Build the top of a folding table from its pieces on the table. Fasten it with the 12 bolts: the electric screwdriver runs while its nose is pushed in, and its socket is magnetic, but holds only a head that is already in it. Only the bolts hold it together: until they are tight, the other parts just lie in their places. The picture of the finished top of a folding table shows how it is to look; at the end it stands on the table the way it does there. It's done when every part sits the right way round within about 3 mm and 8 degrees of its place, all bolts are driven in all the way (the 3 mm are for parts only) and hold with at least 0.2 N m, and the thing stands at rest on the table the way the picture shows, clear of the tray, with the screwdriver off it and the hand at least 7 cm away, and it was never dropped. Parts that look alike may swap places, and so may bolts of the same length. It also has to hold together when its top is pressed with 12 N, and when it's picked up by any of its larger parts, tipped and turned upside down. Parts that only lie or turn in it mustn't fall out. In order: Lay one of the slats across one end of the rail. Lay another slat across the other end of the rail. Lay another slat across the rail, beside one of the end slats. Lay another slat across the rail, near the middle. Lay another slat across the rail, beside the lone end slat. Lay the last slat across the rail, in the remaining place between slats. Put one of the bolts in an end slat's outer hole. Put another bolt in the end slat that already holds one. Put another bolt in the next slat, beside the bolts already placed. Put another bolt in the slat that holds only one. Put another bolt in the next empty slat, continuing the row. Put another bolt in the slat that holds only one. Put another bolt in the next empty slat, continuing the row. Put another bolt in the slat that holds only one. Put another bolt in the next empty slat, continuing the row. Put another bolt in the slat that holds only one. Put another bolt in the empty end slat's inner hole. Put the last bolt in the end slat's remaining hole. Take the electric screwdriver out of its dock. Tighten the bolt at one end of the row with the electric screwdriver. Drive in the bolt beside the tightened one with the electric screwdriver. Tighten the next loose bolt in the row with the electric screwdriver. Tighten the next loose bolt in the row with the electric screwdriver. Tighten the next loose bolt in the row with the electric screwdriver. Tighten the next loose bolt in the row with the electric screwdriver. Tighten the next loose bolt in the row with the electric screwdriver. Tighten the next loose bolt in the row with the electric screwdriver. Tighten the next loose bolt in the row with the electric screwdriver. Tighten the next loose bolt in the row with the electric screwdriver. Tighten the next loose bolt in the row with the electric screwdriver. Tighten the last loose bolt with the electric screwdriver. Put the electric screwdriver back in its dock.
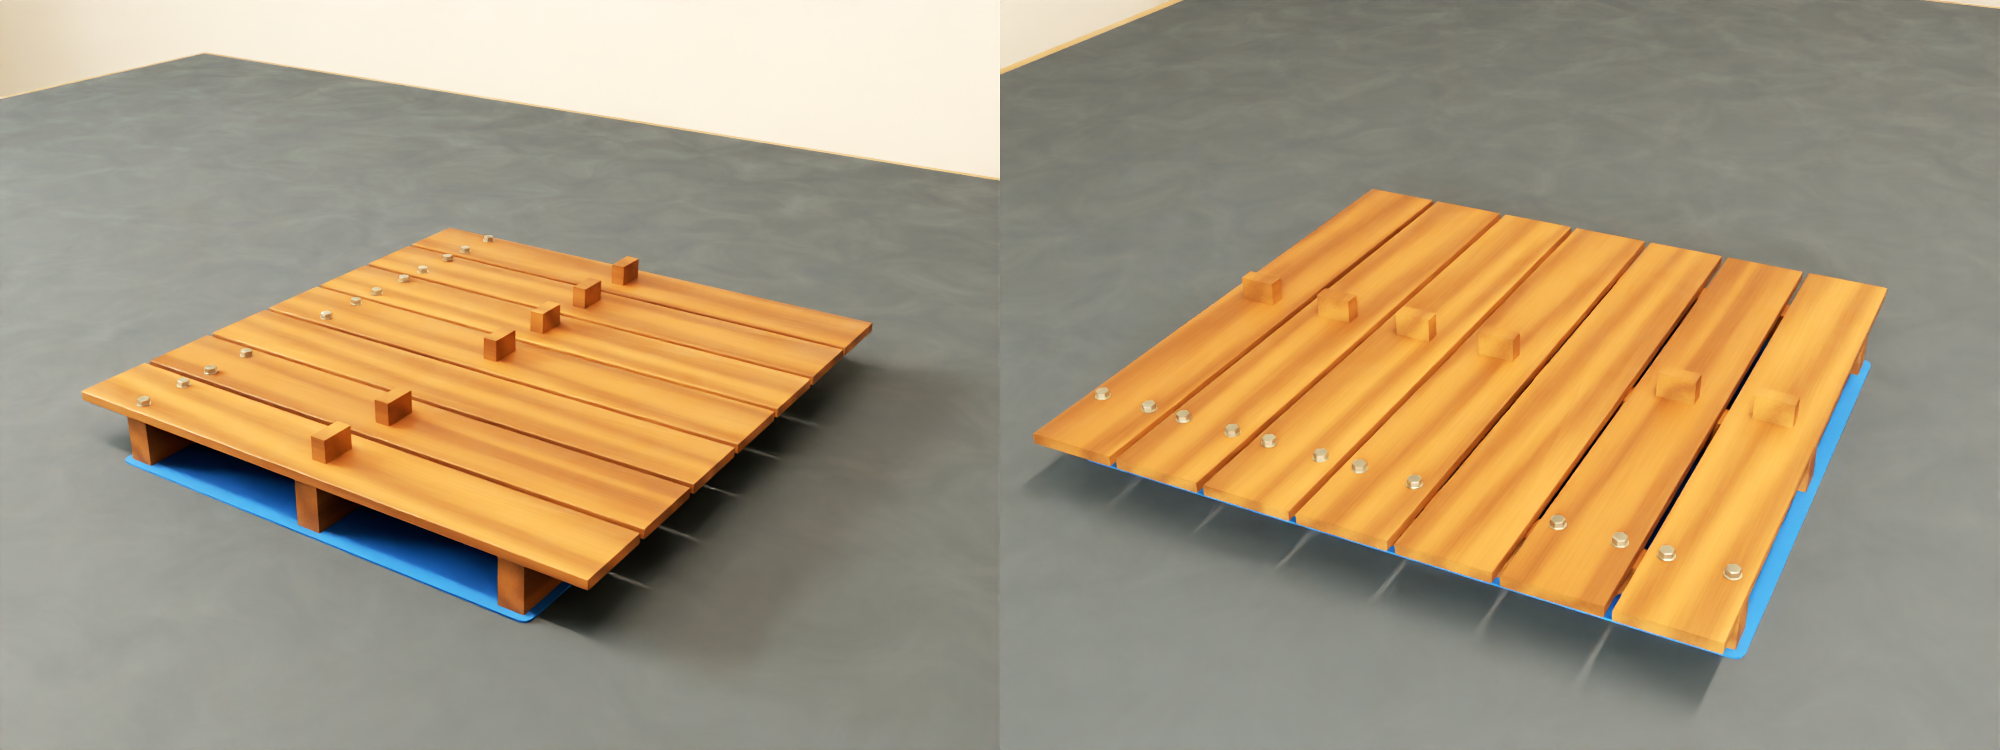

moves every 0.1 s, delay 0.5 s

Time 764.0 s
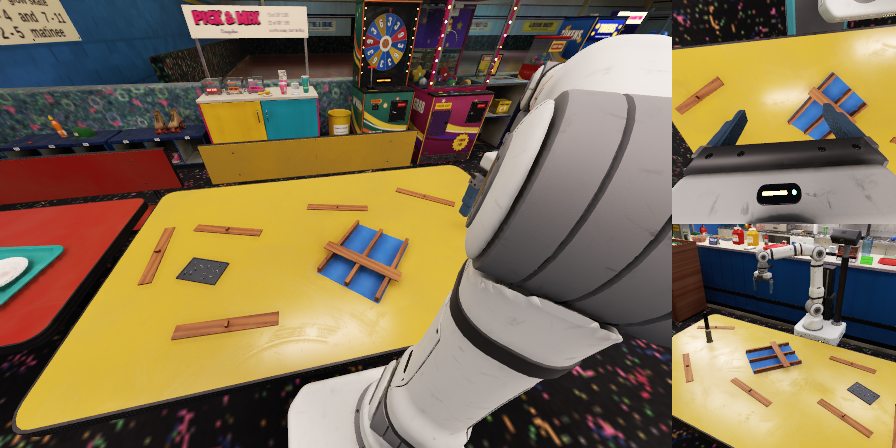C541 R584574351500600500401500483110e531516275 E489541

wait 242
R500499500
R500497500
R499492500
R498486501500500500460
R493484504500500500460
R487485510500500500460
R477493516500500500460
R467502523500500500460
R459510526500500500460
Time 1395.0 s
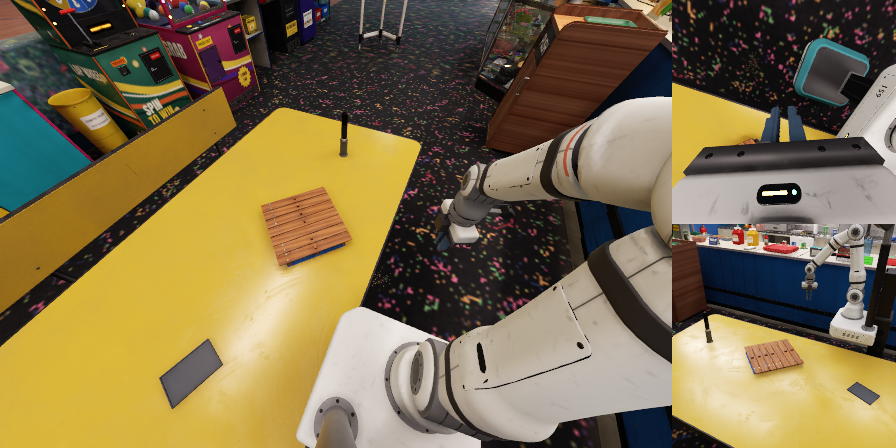C555 R572634330501600500500500400011e551513266 E522555

R489500505500496500500 B528501534
R486500504500495500500 B534502545
R484500505500495500500 B541503554
R485501505500496500500 B546504561
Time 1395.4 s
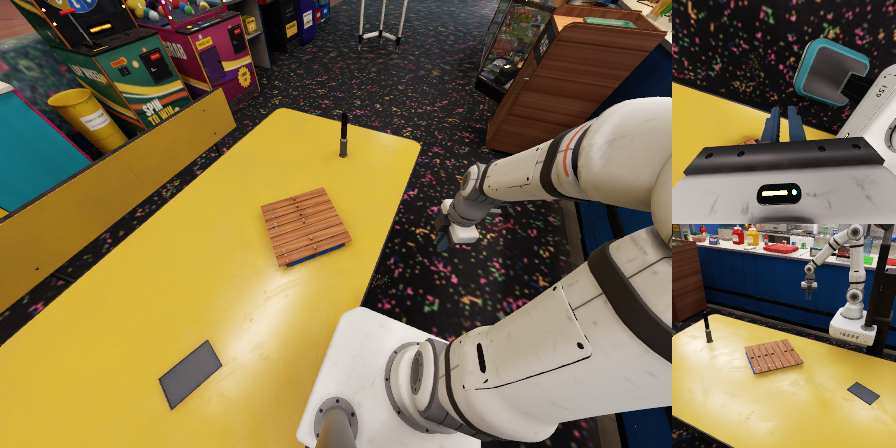C554 R571633331501600500501500400011e551513267 E522555

R487500503500496500500 B551505566
R490500503 B553506569
R492500502500498500500 B555507570
R494500501 B557508570
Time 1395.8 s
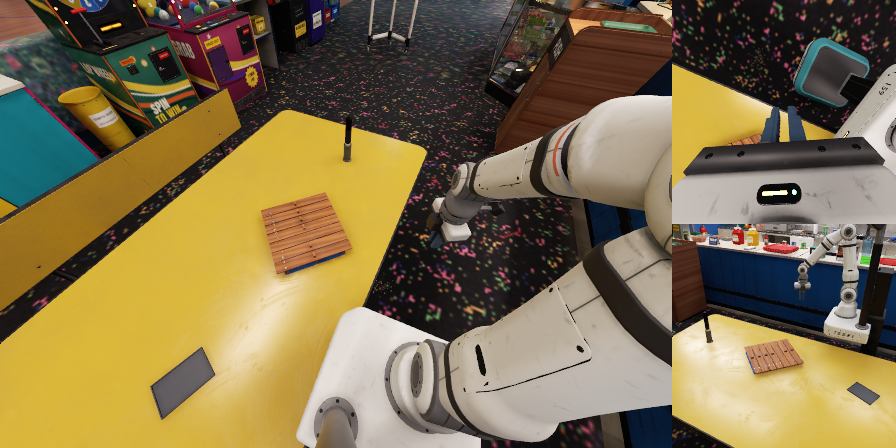C554 R566634332501600500507500400011e550513267 E522555

B556509565
R501500500 B554509560
R503499498500501501500 B552510555
R504500500500502500500 B548511545
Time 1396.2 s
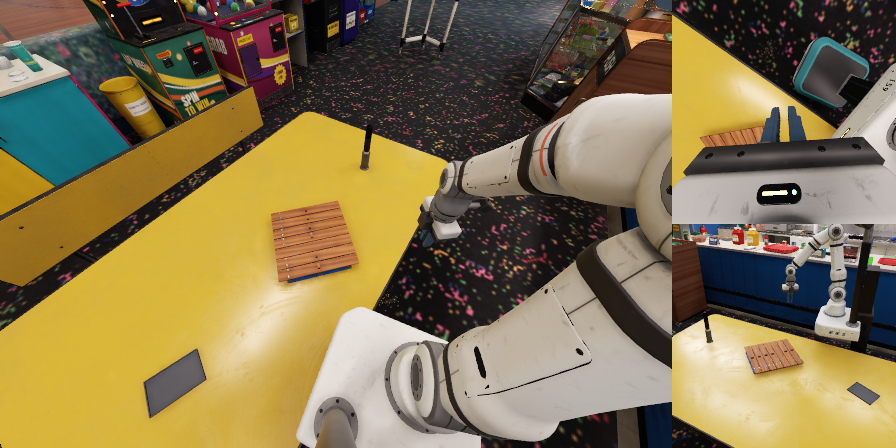C554 R561633333501600500511500401011e549513267 E522555

R507501500500504500500 B542511537
R509499495500504500500 B537512528
R510500498500504500500 B531513516
R511501499500504500500 B525513511
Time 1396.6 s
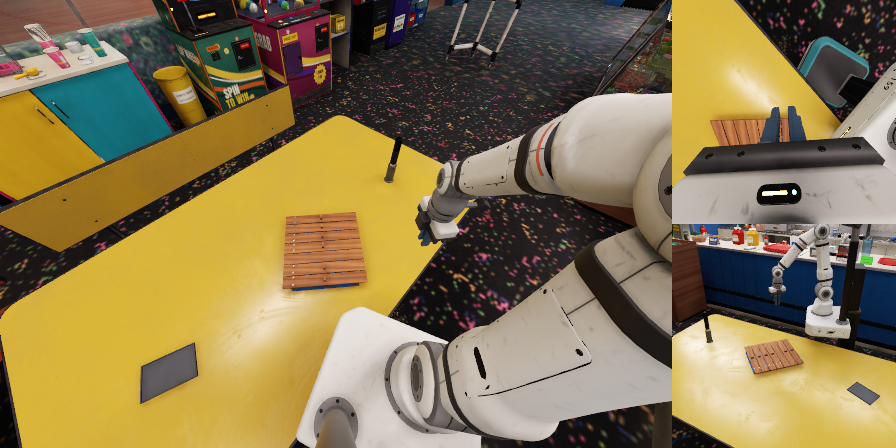C554 R561633333501600500511500401011e549513267 E522555

R510499496500504500500 B519513505
R509499496500504500500 B512514497
R508500498500503500500
R507499497500503500500
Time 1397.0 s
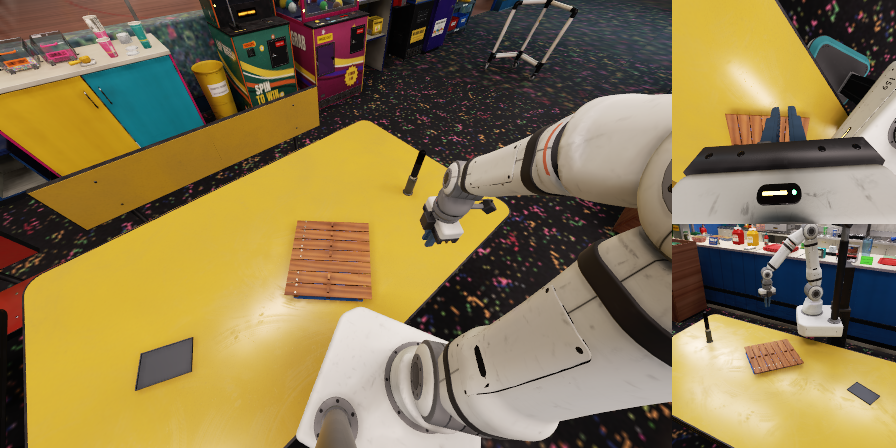C555 R565634332501600500506500400011e550513266 E522555

R504499498
hold
hold
hold
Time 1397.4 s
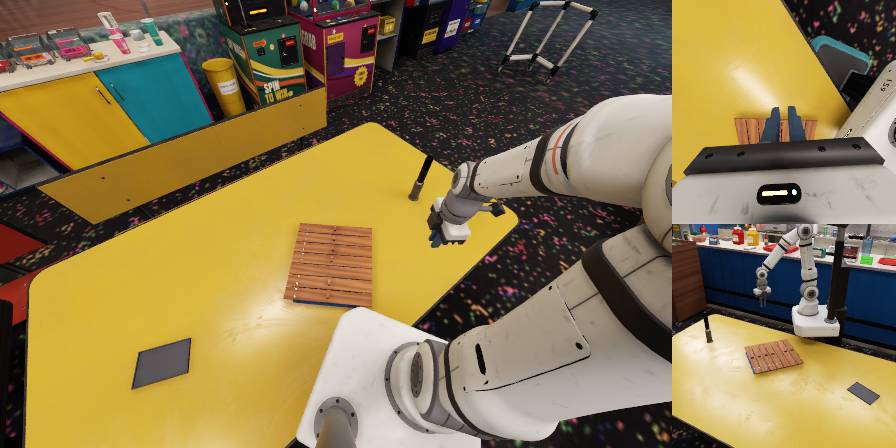C555 R569634331501600500501500400011e551513266 E522555

R499500500
hold
hold
hold
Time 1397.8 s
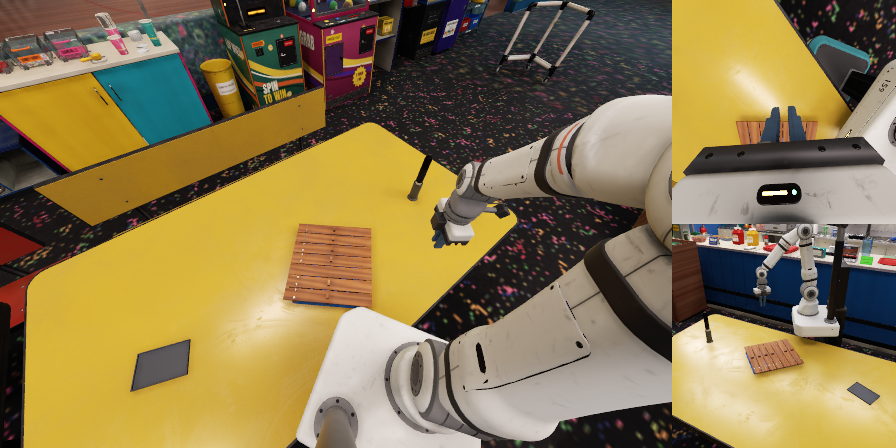C554 R570634331501600500499500400011e551513267 E522555

B500500500
hold
hold
hold
hold
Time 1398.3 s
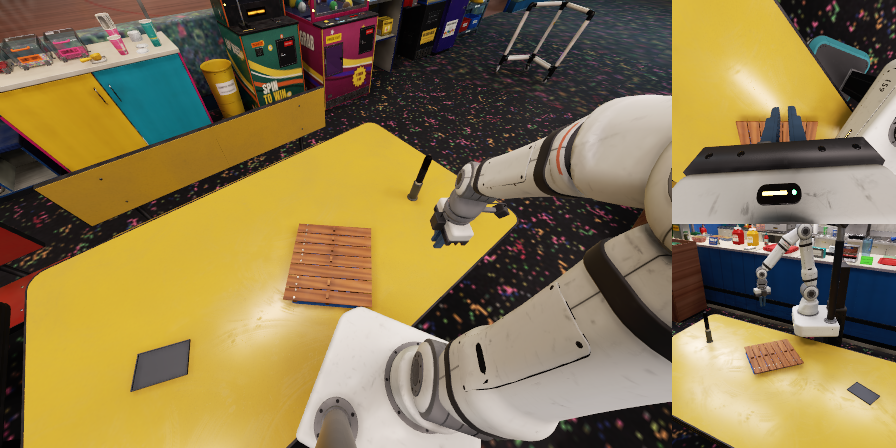C554 R569634331501600500499500400011e551513267 E522555

hold
hold
hold
hold
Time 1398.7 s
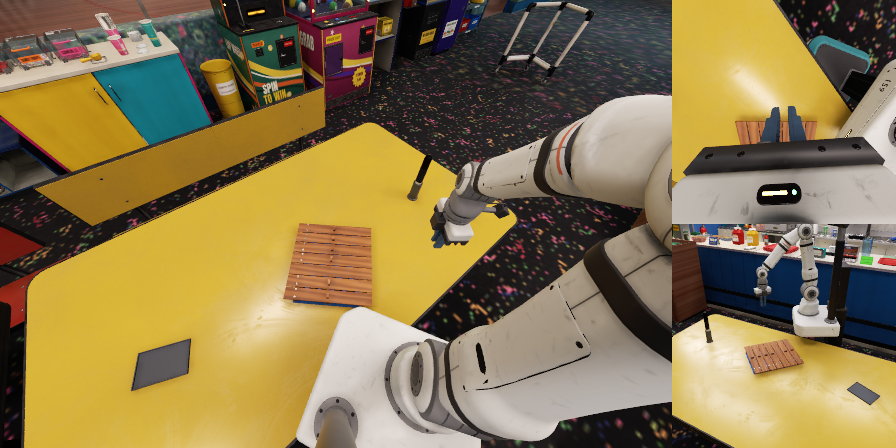C555 R569634331501600500499500400011e551513267 E522555

hold
hold
hold
hold
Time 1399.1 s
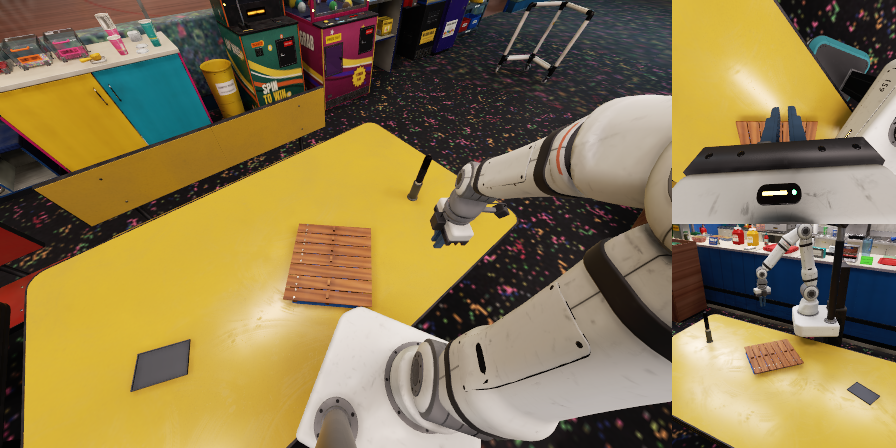C555 R569634331501600500499500400011e551513267 E522555

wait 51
R500500501
R501499503
R502497508500500500535
R504493519500501500500
R505489532
R508487544500501500500
R510486551500501500500
R511487554500502500500
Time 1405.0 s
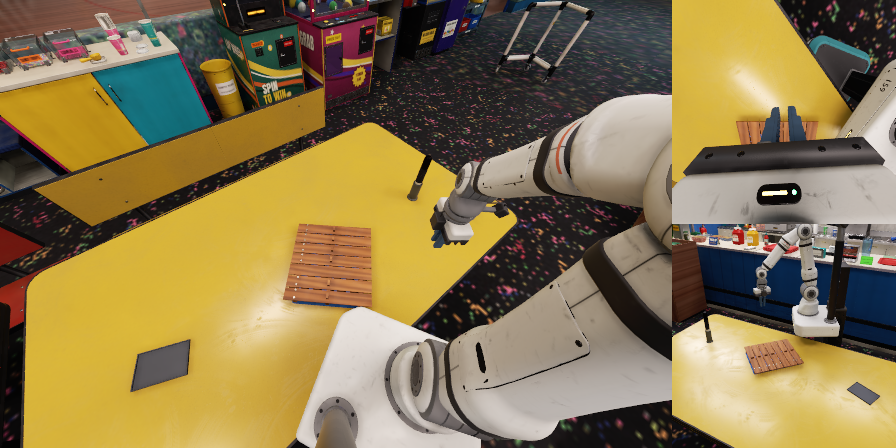C554 R570633332501600500499500400011e551513268 E522555

R510489555
R510491556501502500500
R510492556
R511493555501501500500
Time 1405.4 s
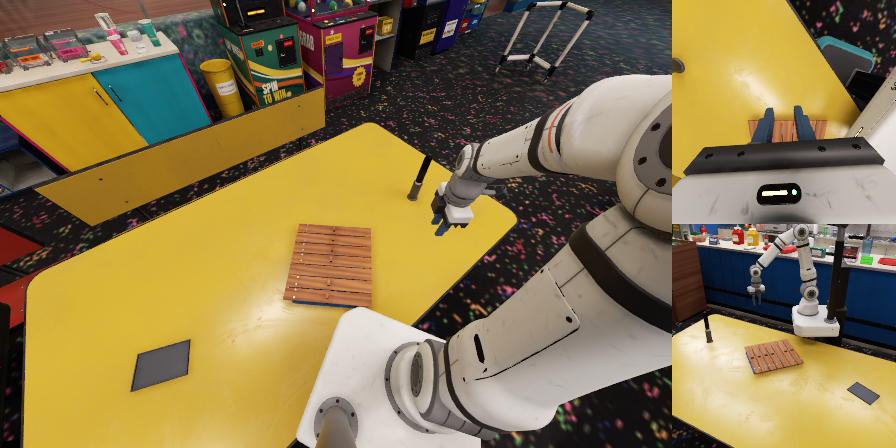C554 R572629346501600499498499400037e554515278 E522555

R510494554501501500500
R510496553501502500500
R510498552
R510500553500502500500
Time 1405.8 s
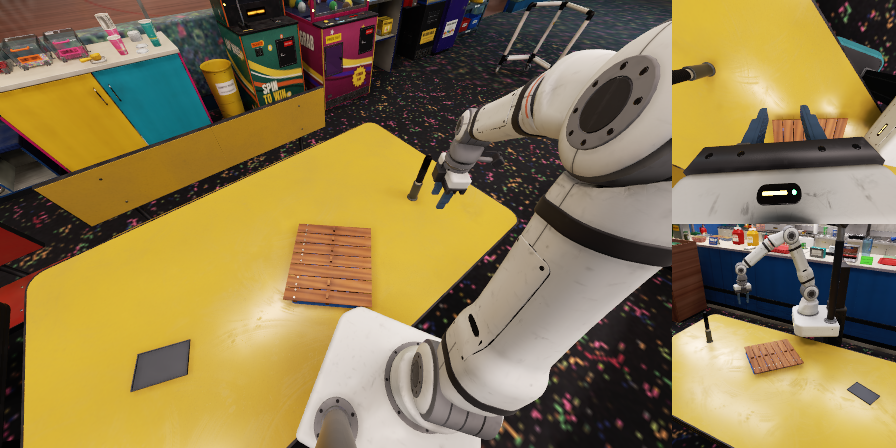C555 R576624369500600499495499400046e557522294 E522555

R509501554
R508504554501501500500
R508506550501501500500
R507509541501502500500
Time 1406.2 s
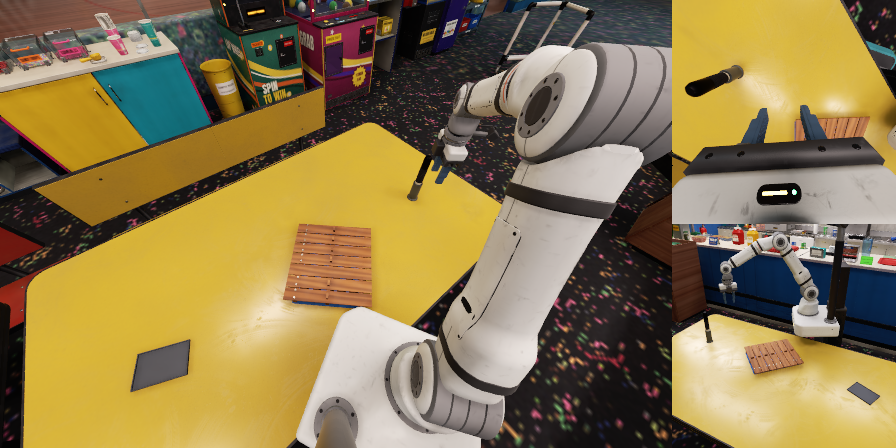C555 R581622392500600500493500400046e561532311 E522555

R506509530
R504507517
R502504507
hold
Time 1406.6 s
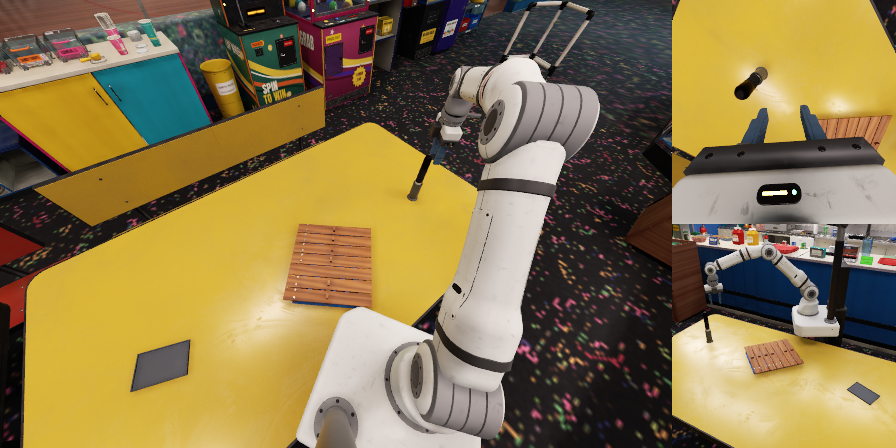C555 R584623414500600499492499400046e564549328 E522555

hold
hold
hold
hold
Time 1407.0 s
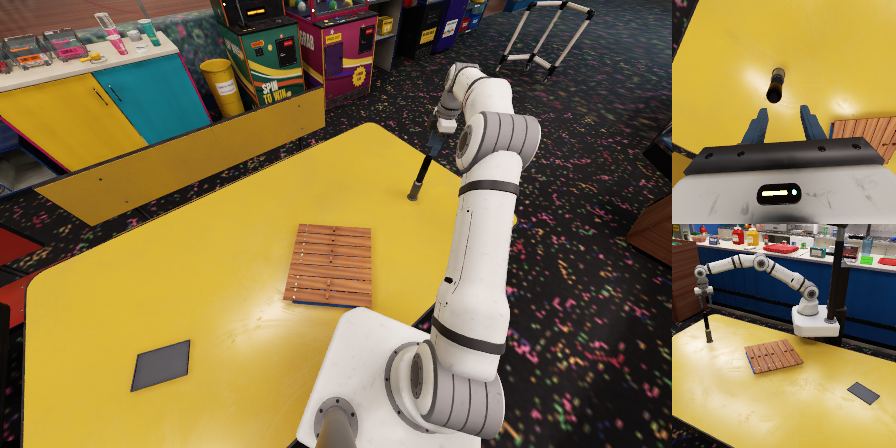C555 R586626425500600500490500400046e566559335 E522555

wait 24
R500500500
R501502501
R503505503
R505512505
R506518506
R505522505
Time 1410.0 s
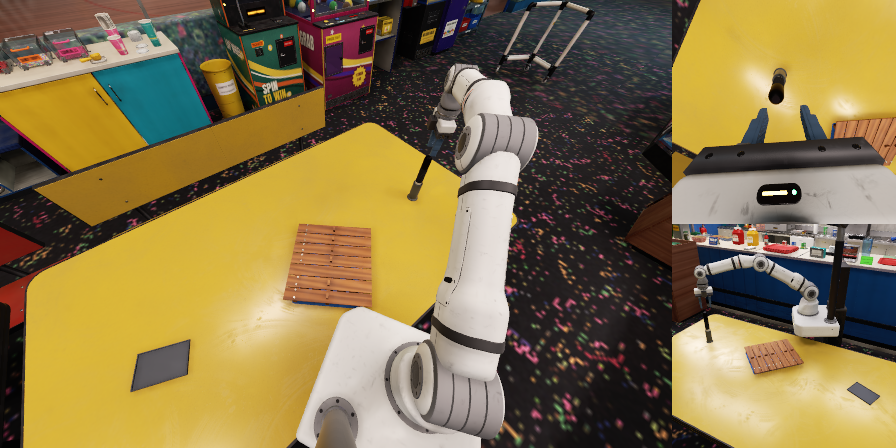C555 R586627425500600500490500400046e566559335 E522555

R503524504
R501527502
R500528501
R500527500
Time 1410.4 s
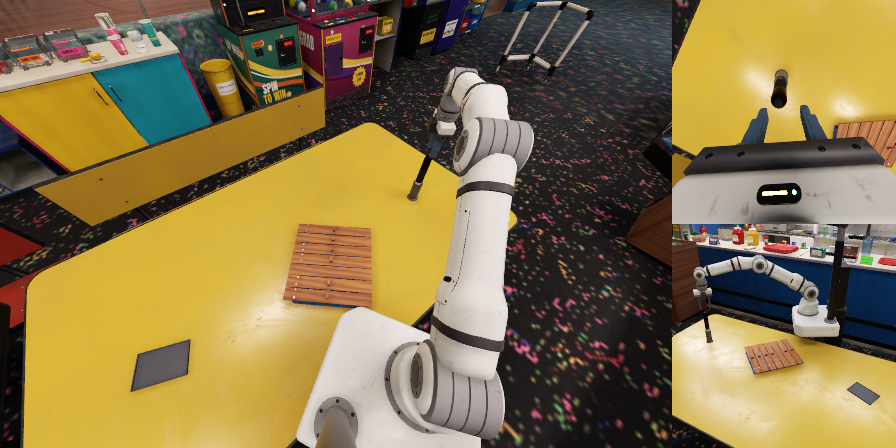C555 R588631427500600500490500400046e567563337 E522555

R500524500
R500521500
R501516500
R501511500
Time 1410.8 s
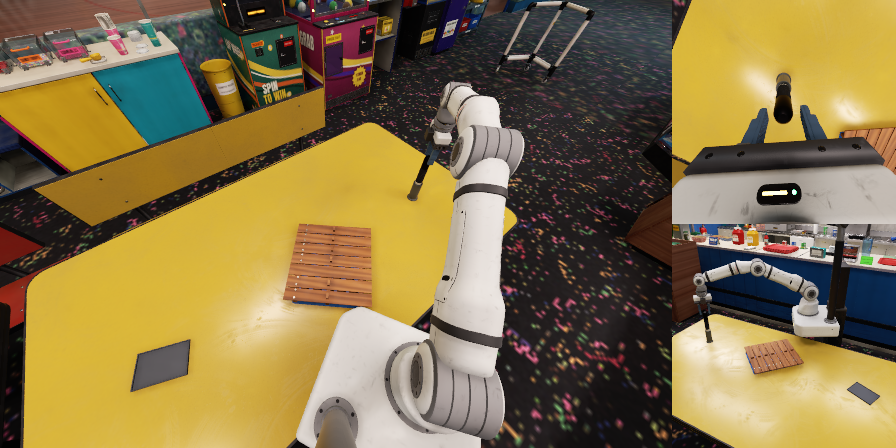C555 R589642428500600500490500400046e568567339 E522555

R500508500
R500506500
hold
hold
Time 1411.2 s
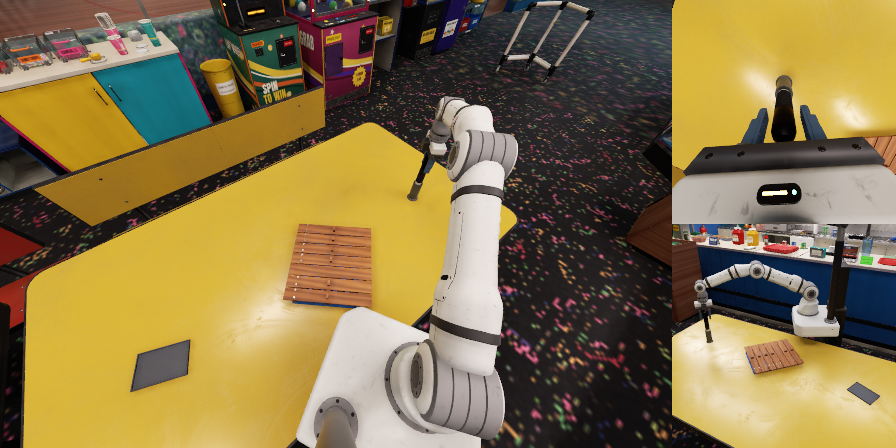C555 R589651428500600500490500400046e568570341 E522555

R500500500500500500460
R500500500500500500460
R500500500500500500460
R500499500500500500460
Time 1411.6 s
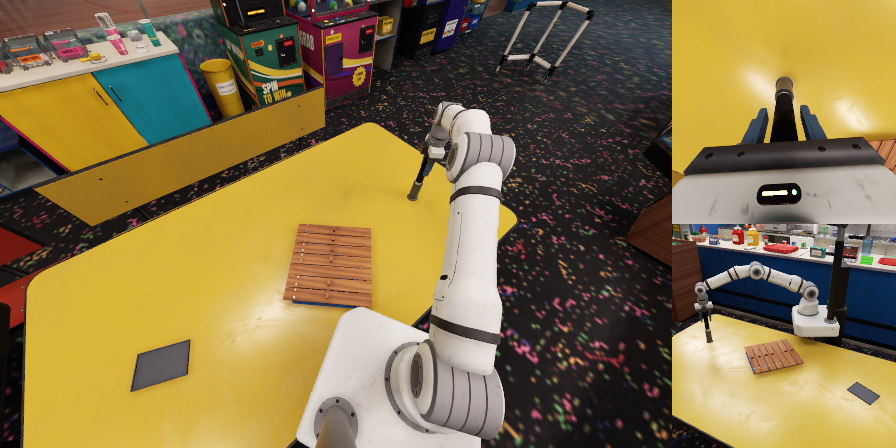C555 R589654428500600500490500400046e568572341 E522555

R500499500500500500467
hold
hold
hold
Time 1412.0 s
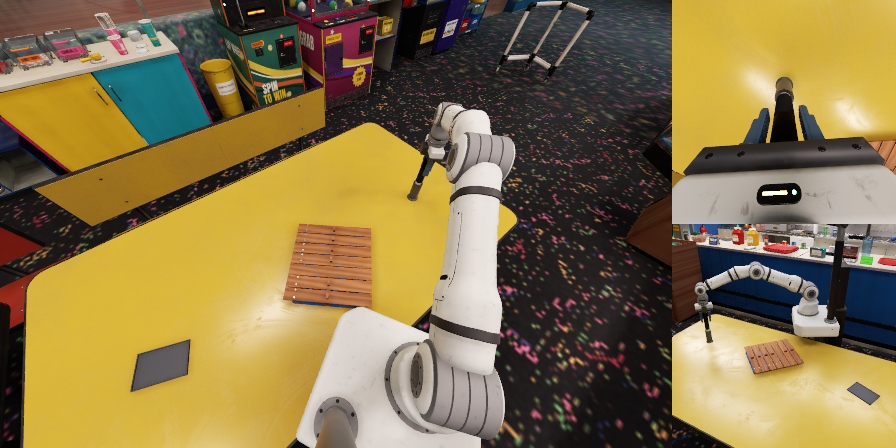C555 R589654428500600500490500400033e568572341 E522555

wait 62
R499498500
R499495500
R499487500
R500478499
R500469499
R500465500
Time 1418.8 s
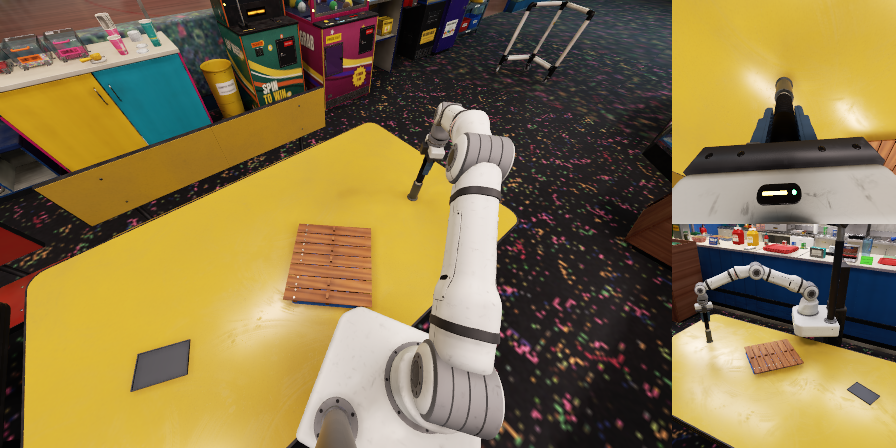C555 R589654428500600500490500400030e568572341 E522555

R500463501
R500464500
R499464499
R496464498
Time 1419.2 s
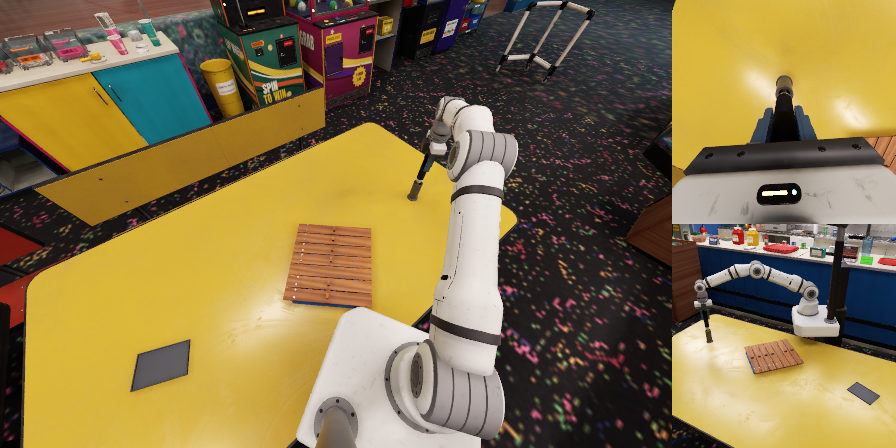C555 R589646428500600500490500400030e568569340 E522555

R488469495
R479474491
R466482486
R455487483
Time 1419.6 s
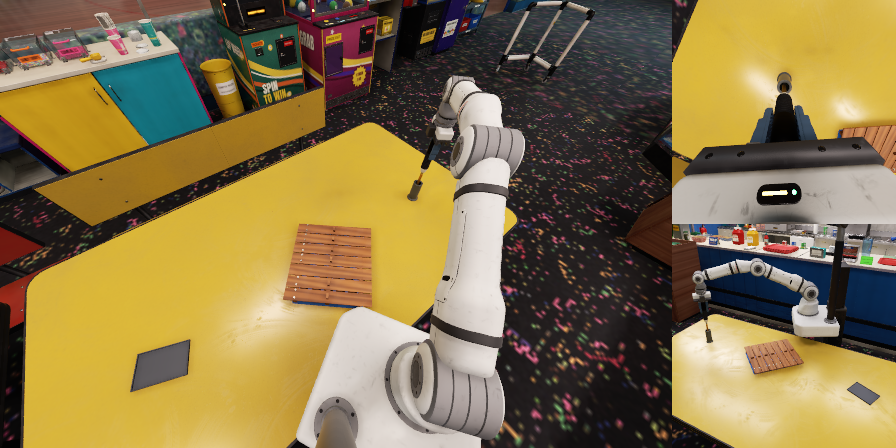C555 R589631428500600500490500400030e568565338 E522555

R449493480
R448495478
R450497478
R451498479
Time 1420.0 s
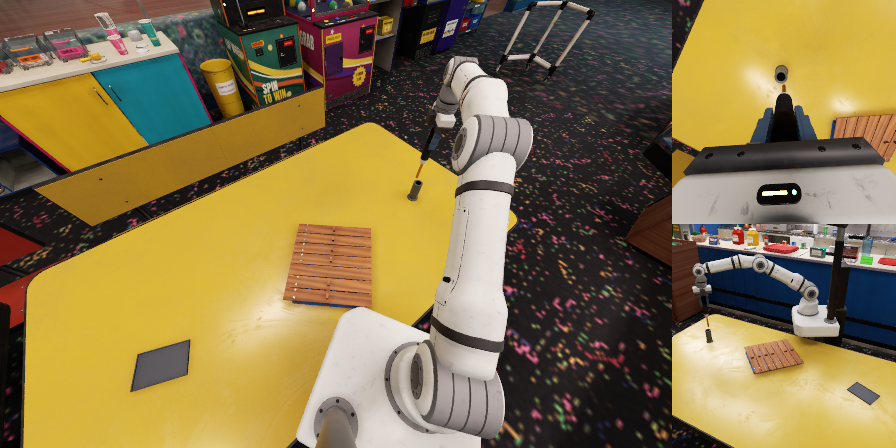C555 R581621425500600500490500400030e563557334 E522555

R450500480
R448501480
R447502480
R447504480
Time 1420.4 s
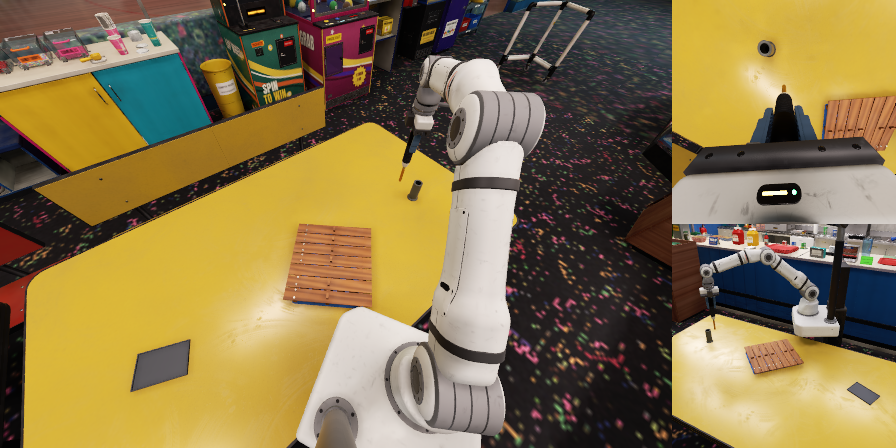C555 R560619416500600500490500400030e553544326 E522555

R447506480
R447507480
R447507479
R448507478
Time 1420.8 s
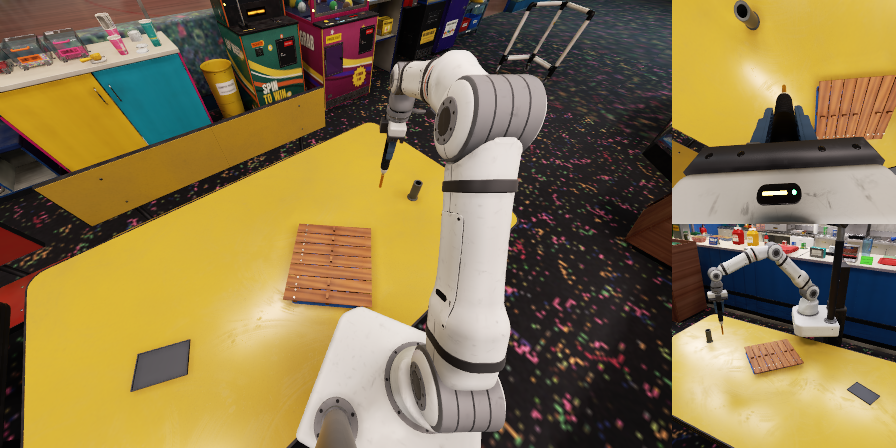C555 R539620408500600500490500400030e543538319 E522555

R449508479
R449510480
R448511480
R447512479
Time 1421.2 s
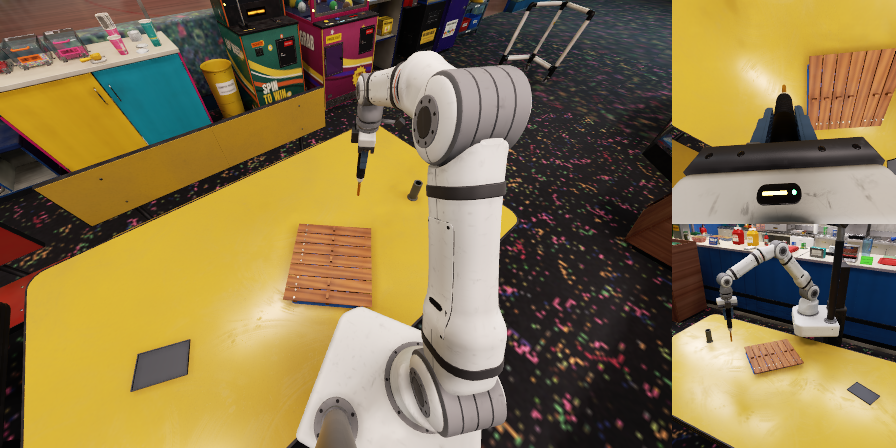C555 R517624400500600500490500400030e534535315 E522555

R449513479
R451515481
R455517483
R460518484
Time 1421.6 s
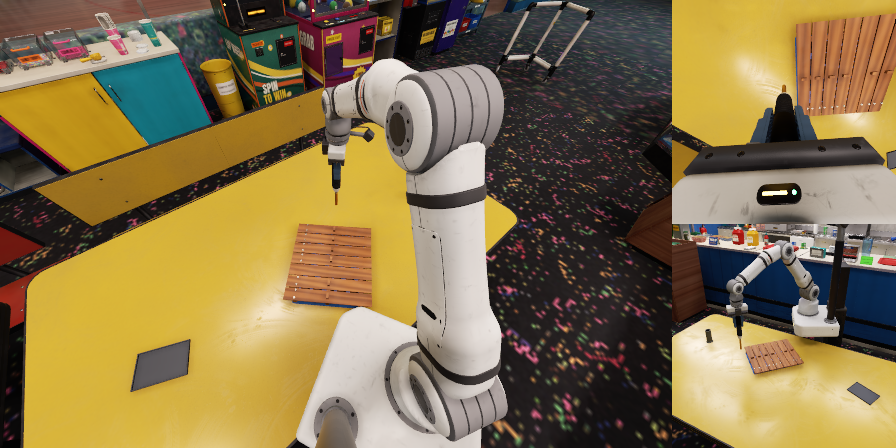C555 R495628391500600500490500400030e525535312 E522555

R472516488
R484514493
R494509497
R498505499
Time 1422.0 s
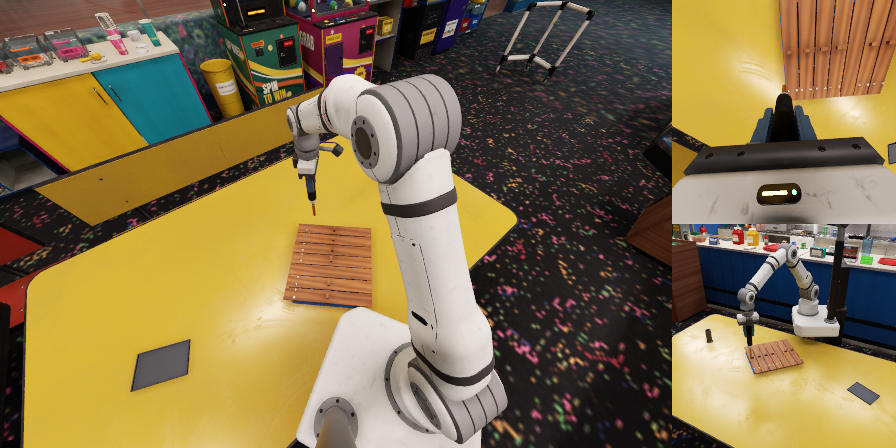C555 R475635383500600500490500400030e515537310 E522555

hold
hold
hold
hold
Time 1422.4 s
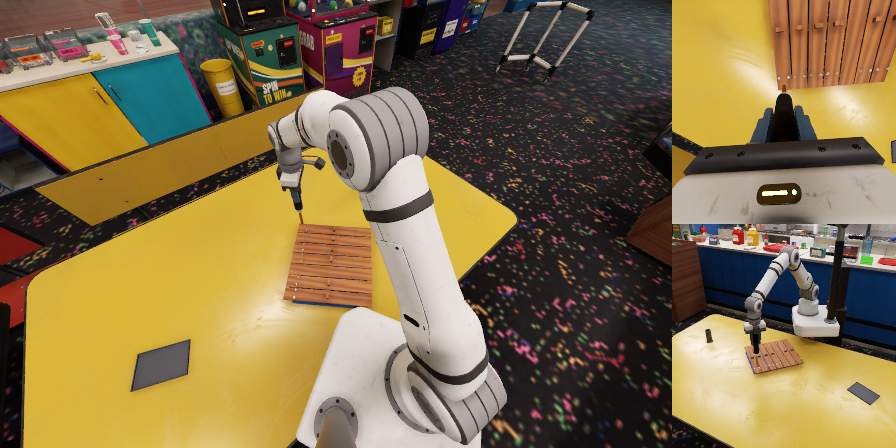C555 R467641380500600500490500400030e510540311 E522555

hold
hold
hold
hold
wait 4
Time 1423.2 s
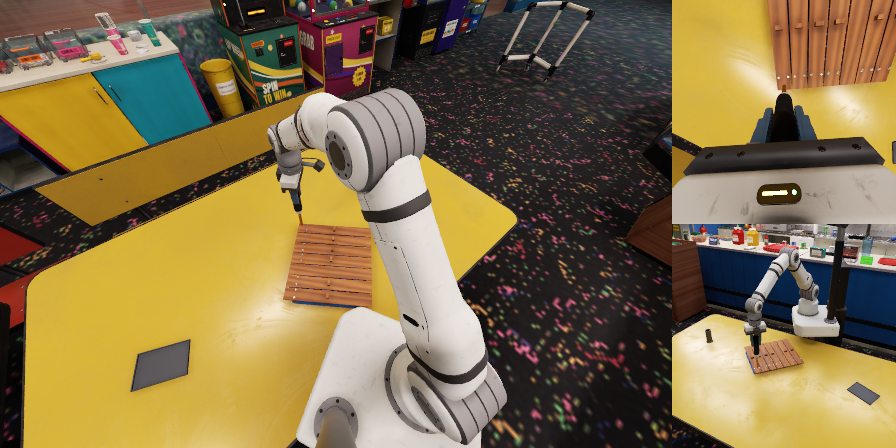C555 R466642380500600500490500400030e510540311 E522555

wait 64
R502499500
R505500502
R509502505
R512504506
R511505505
R508504504
R504502502
R502501501
hold
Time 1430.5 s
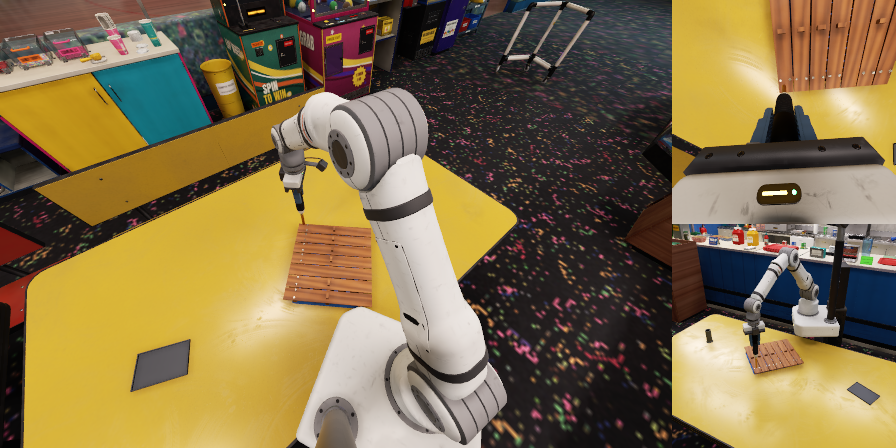C555 R470643381500600500490500400030e511541312 E522555

hold
hold
hold
hold
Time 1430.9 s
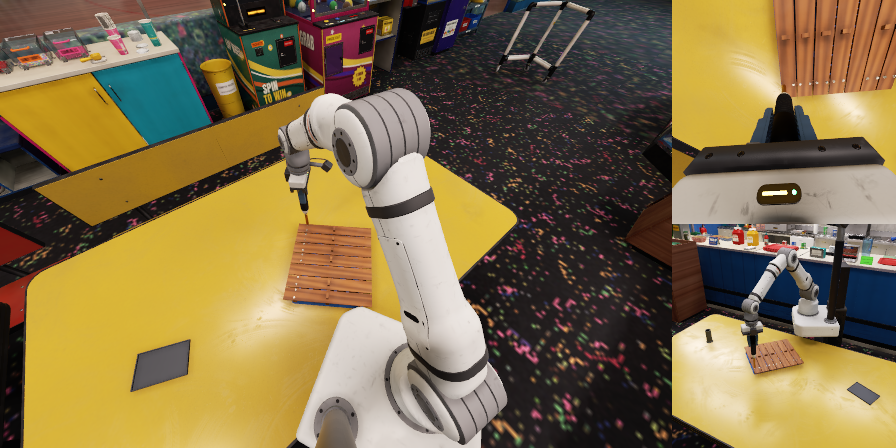C555 R472644383500600500490500400030e512541313 E522555

hold
hold
hold
R500500499
R499504499
R499507499
R500509500
R500511500500500499500
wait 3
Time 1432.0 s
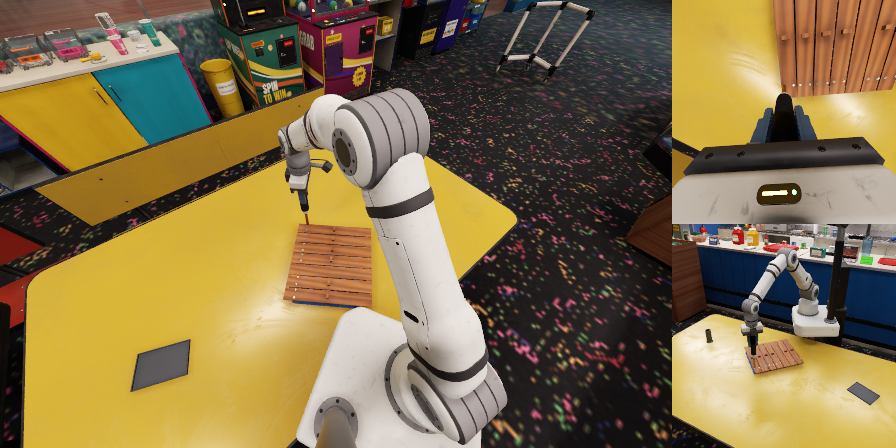C555 R472646383500600500490500400030e511542314 E522555

hold
hold
R501506500
hold
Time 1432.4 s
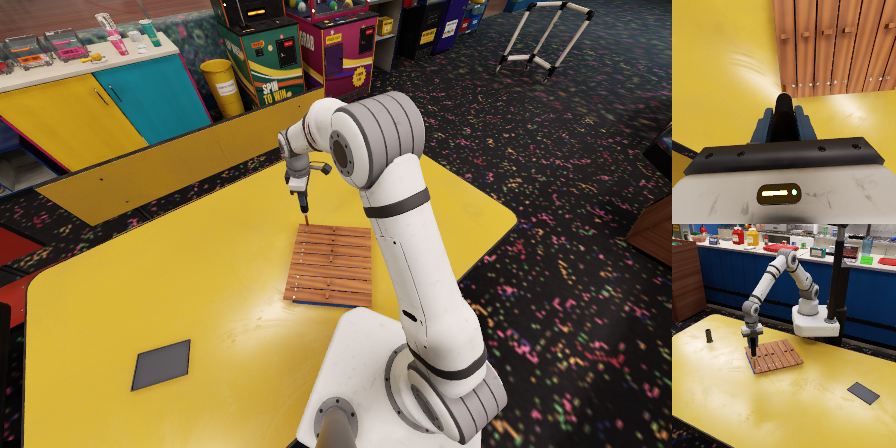C554 R471647383500600500490500400029e511542315 E522555

hold
R500506500
hold
hold
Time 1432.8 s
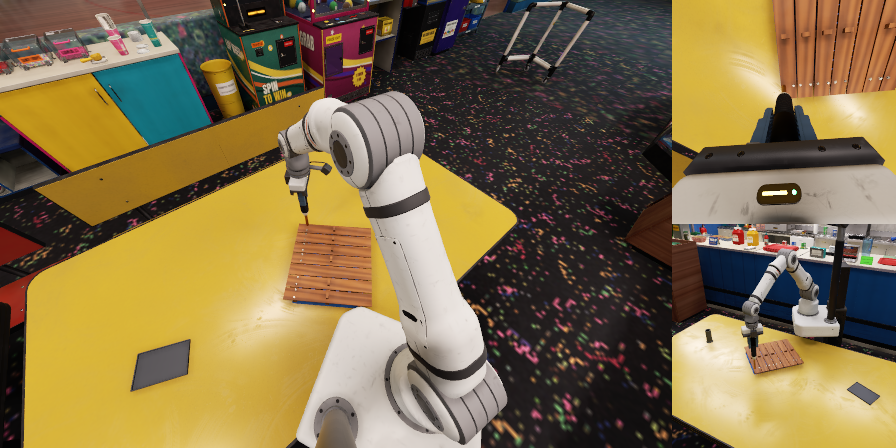C554 R471647383500600500490500400029e511542315 E522555

R501507500
hold
hold
hold
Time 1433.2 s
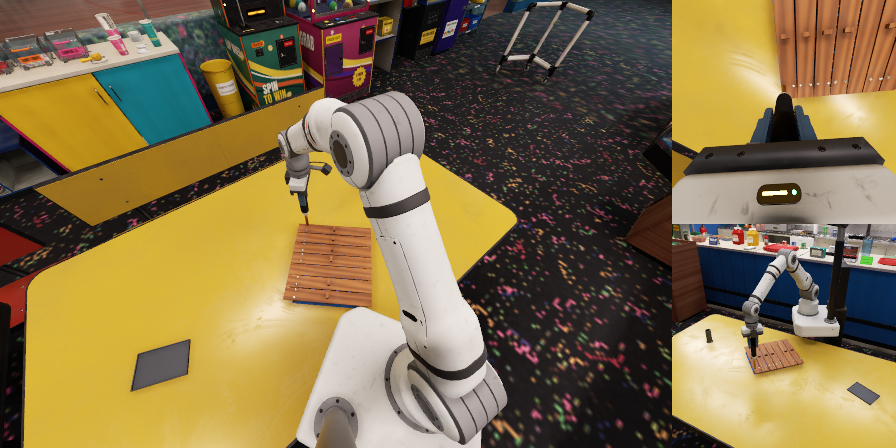C554 R471647383500600500490500400029e511543315 E522555

hold
hold
hold
hold
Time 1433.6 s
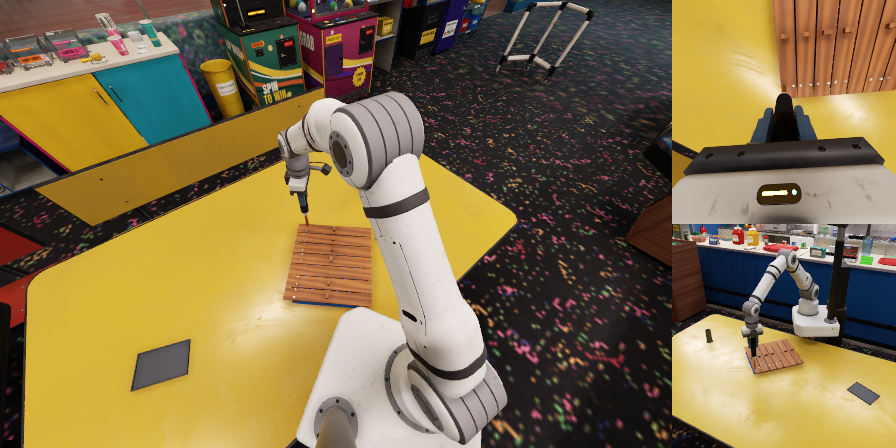C554 R471647383500600500490500400029e511543315 E522555

hold
hold
R501507500
hold
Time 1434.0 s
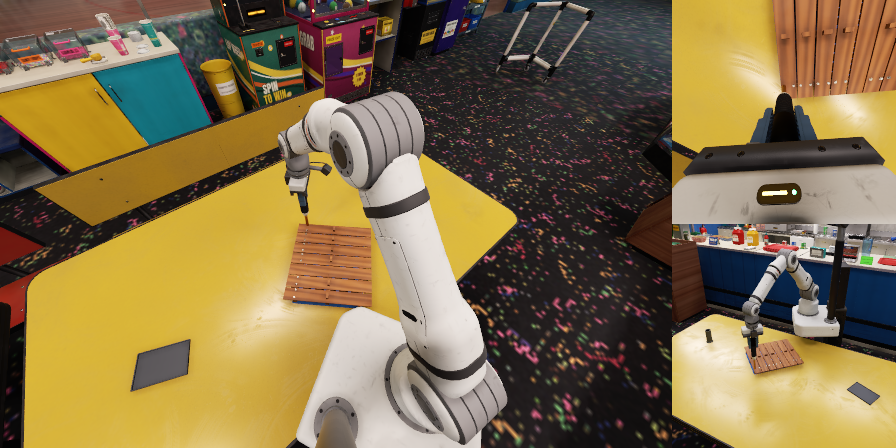C554 R471648383500600500490500400029e511543315 E522555

hold
hold
hold
hold
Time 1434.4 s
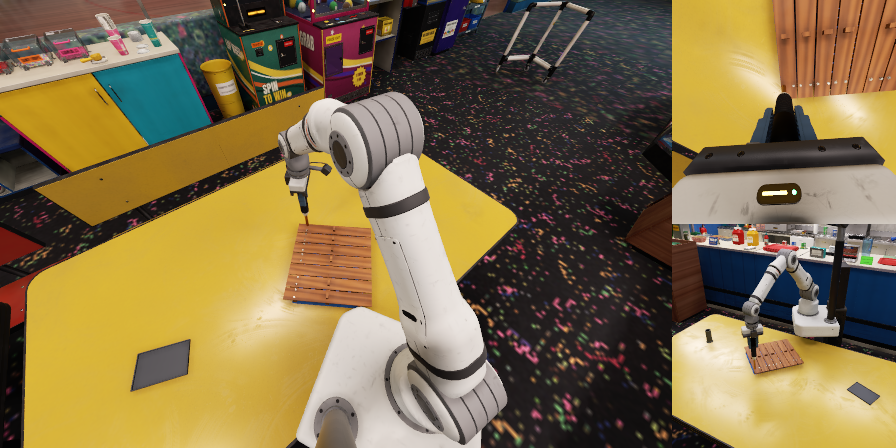C554 R471648383500600500490500400029e511543315 E522555

hold
hold
hold
R500507500
